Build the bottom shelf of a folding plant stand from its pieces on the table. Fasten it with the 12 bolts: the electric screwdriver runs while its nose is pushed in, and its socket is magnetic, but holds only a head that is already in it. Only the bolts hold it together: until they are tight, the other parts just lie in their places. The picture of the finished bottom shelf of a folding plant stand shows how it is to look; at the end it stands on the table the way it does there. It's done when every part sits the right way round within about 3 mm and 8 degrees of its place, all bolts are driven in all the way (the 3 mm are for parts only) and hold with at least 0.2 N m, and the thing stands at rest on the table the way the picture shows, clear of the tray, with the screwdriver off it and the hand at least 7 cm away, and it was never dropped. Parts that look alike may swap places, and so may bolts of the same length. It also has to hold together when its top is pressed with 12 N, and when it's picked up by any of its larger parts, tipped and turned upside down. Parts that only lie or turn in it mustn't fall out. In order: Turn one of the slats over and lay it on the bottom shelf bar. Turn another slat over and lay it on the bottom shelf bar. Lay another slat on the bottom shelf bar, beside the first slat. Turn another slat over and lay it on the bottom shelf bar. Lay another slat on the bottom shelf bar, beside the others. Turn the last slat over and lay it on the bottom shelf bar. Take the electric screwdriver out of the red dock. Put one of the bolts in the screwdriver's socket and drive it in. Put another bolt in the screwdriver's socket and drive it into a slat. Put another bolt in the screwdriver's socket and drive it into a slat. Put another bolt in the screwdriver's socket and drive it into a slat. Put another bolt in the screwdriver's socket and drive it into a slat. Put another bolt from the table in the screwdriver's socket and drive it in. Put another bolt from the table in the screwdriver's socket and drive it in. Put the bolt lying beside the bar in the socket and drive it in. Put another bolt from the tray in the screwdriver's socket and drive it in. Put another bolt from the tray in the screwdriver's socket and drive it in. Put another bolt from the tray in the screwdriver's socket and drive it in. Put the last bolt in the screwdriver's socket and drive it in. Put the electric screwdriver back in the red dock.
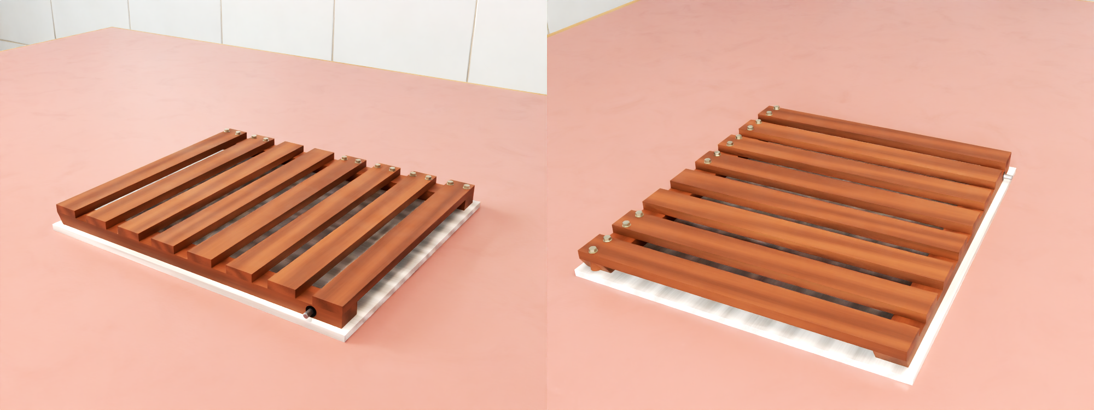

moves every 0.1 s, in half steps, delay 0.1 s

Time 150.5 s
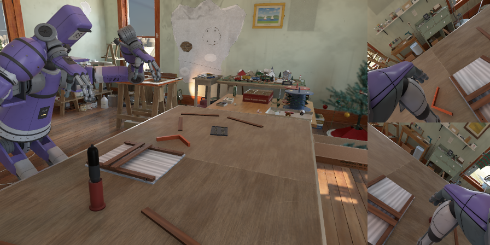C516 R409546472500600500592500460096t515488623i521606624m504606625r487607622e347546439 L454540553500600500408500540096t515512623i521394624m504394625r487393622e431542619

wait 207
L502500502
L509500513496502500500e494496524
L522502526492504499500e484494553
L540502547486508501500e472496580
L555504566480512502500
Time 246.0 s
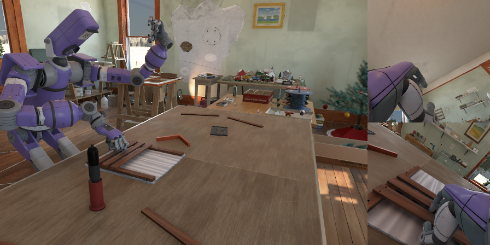C516 R430616512517598500590484459014t517526607i517567608m506543574r490540566e335568481 L455486585469527409495595530023t516480606i517427608m506456574r490460566e427552653

R500488498
R500486500
R500480500
R502474500
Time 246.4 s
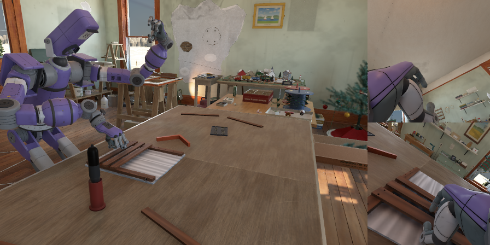C516 R430614512517598500590484459014t517526607i517567608m506543574r490540566e335567481 L455486585469527409495595530023t516480606i517427608m506456574r490460566e427552653

R502456500
R500436500
R496420500
R496412500
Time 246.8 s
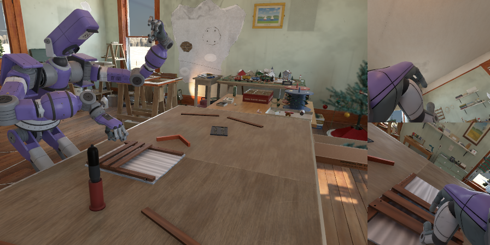C516 R430603512518598500590484459014t517526607i517567608m506543574r490540566e336563480 L455486585469527409495595530023t516480606i517427608m506456574r490460566e427552653

R498408500
R500406500
R502408500
R504418500
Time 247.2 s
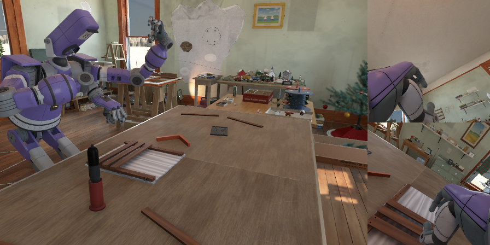C516 R430583512518598500590484459014t517526607i517567608m506543574r490540566e338555479 L455486585469527409495595530023t516480606i517427608m506456574r490460566e427552653

R504436500
R502462500
R502484498
R500496498
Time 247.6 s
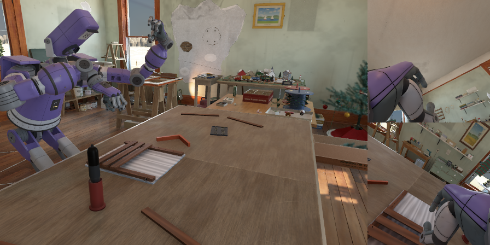C516 R430571512517598500590484459014t517526607i517567608m506543574r490540566e340549479 L455486585469527409495595530023t516480606i517427608m506456574r490460566e427552653

hold
hold
hold
R500500500
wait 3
B502503500
B504507500
B506510500
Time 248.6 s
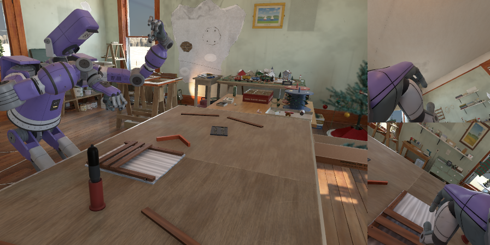C516 R430571512518598500590484459014t517526607i517567608m506543574r490540566e341549479 L455486585469527409495595530023t516480606i517427608m506456574r490460566e427552653

B508513500
B511516500
B513520500
B514523500
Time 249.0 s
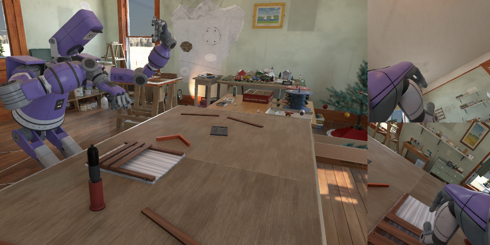C516 R436571515518598500590484459014t517526607i517567608m506543574r490540566e346549483 L460486588469527409495595530023t516480606i517427608m506456574r490460566e432552657

B515525500
B517527500
B519530500
B520532500
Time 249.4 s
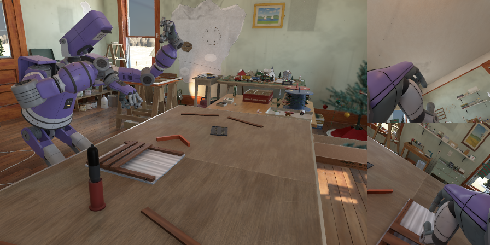C516 R446571523518598500590484459014t517526607i517567608m506543574r490540566e356549490 L470486596469527409495595530023t516480606i517427608m506456574r490460566e443552664

B521533500
B522535500
B523537500
B524539501
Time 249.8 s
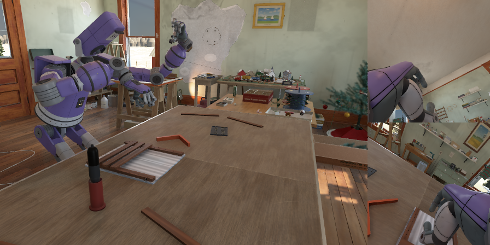C516 R460571532517598500590484459014t517526607i517567608m506543574r490540566e370549500 L485486605469527409495595530023t516480606i517427608m506456574r490460566e456552674

B525540501
B525540500
B525540500
B525539500
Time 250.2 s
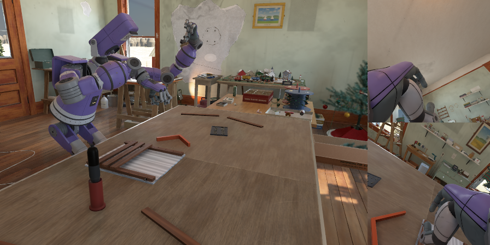C516 R475571542517598500590484459014t517526607i517567608m506543574r490540566e387549511 L499486615469527409495595530023t516480606i517427608m506456574r490460566e473552685

B525539500
B524539500
B523538500
B522536500
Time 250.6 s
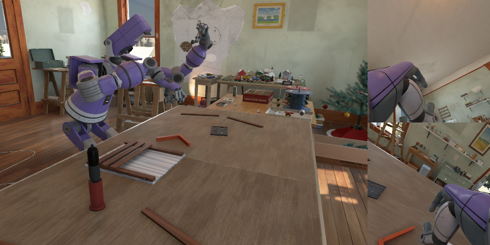C516 R493571555517598500590484459014t517526607i517567608m506543574r490540566e404549522 L518486628469527409495595530023t516480606i517427608m506456574r490460566e489552697

B522534500
B521533500
B519530500
B518529500
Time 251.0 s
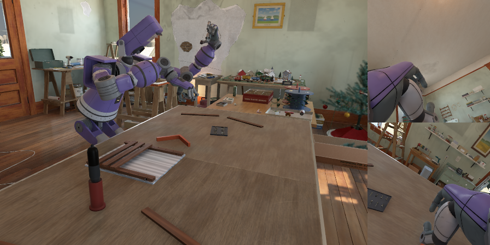C516 R508571565517598500590484459014t517526607i517567608m506543574r490540566e418549532 L533486638469527409495595530023t516480606i517427608m506456574r490460566e504552707

B516526500
B515524500
B513520500
B511517500
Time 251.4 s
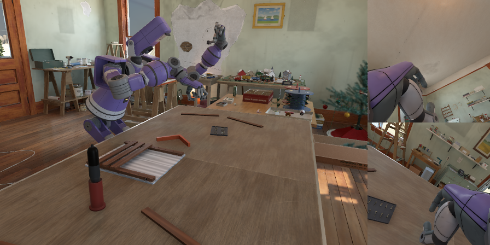C516 R518571572517598500590484459014t517526607i517567608m506543574r490540566e429549540 L542486645469527409495595530023t516480606i517427608m506456574r490460566e515552714

B509514500
B507511500
B505508500
B503505500
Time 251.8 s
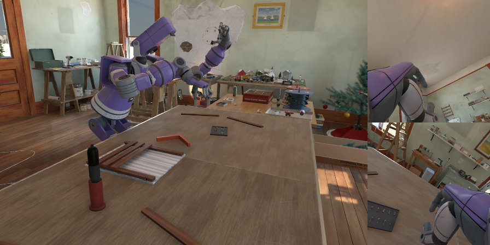C516 R525571577517598500590484459014t517526607i517567608m506543574r490540566e436549544 L550486650469527409495595530023t516480606i517427608m506456574r490460566e521552719

hold
hold
hold
hold
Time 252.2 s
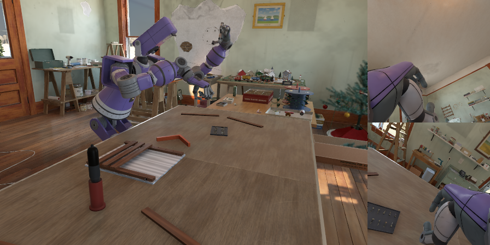C516 R526571578517598500590484459014t517526607i517567608m506543574r490540566e437549545 L551486651469527409495595530023t516480606i517427608m506456574r490460566e523552719

hold
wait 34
L500504500
L498516504504500498500
L493534510510500497500
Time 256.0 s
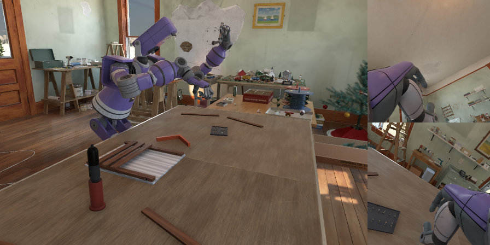C516 R526571578517598500590484459014t517526607i517567608m506543574r490540566e437549545 L551486651469527409495595530023t516480606i517427608m506456574r490460566e522552719

L489558517518498495500
L486578525525498494500
L484586529529498492500
L482590531531500490500e478520556
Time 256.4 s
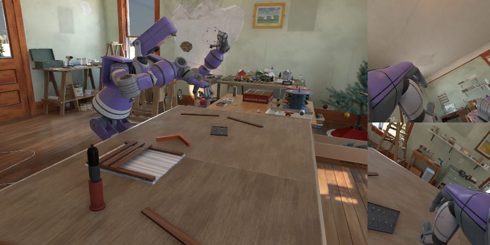C516 R526571578517598500590484459014t517526607i517567608m506543574r490540566e437549545 L549498654471539412498591541023t516480606i517427608m506456574r490460566e520557726

L482592531531500490500
L482592531531500490500
L484594531531498490500
L488596529531498490500
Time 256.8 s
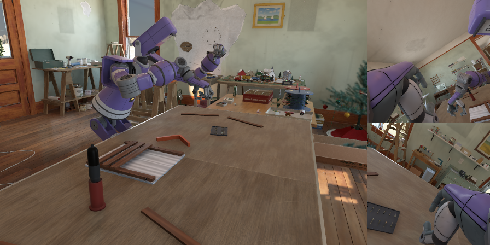C516 R526571578517598500590484459014t517526607i517567608m506543574r490540566e437549545 L544521662476561425504578563023t516480606i517427608m506456574r490460566e515561738

L488596529531500492500e470510548
L486592529531500492500
L482592529531498492500
L482594527531498490500
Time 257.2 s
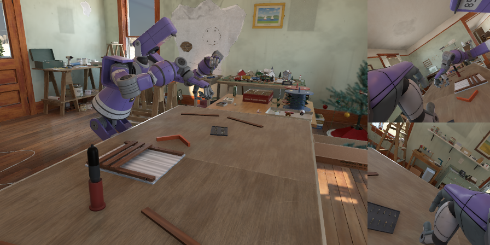C516 R526571578517598500590484459014t517526607i517567608m506543574r490540566e437549545 L542543669481578440507562578023t516480606i517427608m506456574r490460566e508564748

L482594527531498490500
L484590525529498492500
L484594527531498492500e467492538
L484594527531500492500
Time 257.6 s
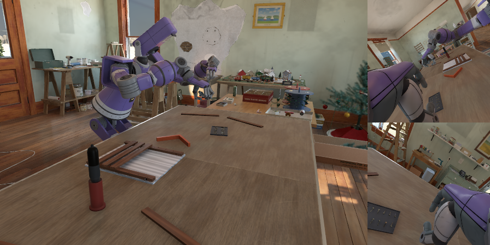C516 R526571578517598500590484459014t517526607i517567608m506543574r490540566e437549545 L538564675488590459509542590023t516480606i517427608m506456574r490460566e501566757

L482594529531500492500
L482594527529498490500
L484594527529498490500
L486592525529498492500
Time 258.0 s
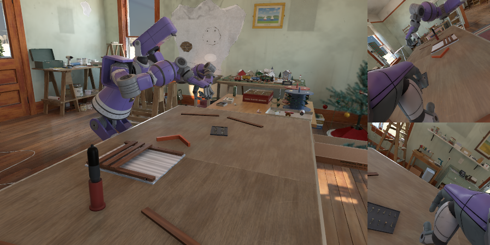C516 R526571578517598500590484459014t517526607i517567608m506543574r490540566e437549545 L535585682494598480510521597023t516480606i517427608m506456574r490460566e494564764

L488588523527498492500
L488578519523500494500e487494511
L491568513514500495500
L493556508508500497500
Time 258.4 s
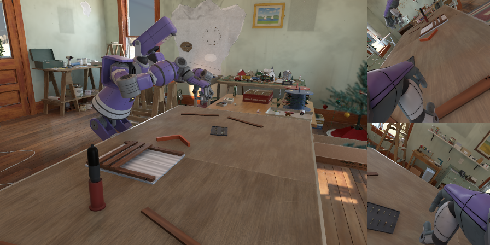C516 R526571578518598500590484459014t517526607i517567608m506543574r490540566e437549545 L532603687499600498510502599023t516480606i517427608m506456574r490460566e490563767

L496544504
L500530500
L502516500
hold
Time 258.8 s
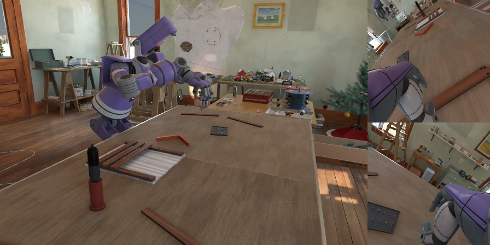C516 R526571578517598500590484459014t517526607i517567608m506543574r490540566e437548545 L532611688500600500510500600023t516480606i517427608m506456574r490460566e489564767

hold
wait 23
L500506500
L498516502
L498526504
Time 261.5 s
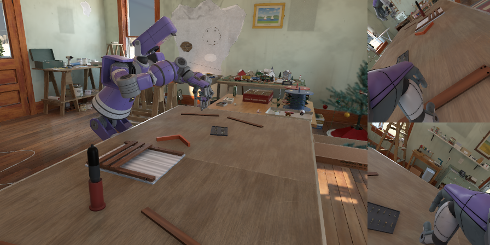C516 R526571578517598500590484459014t517526607i517567608m506543574r490540566e437548545 L532612688500600500510500600023t516480606i517427608m506456574r490460566e489565767

L500534506500498500500
L502532504
L500524502
L500518500
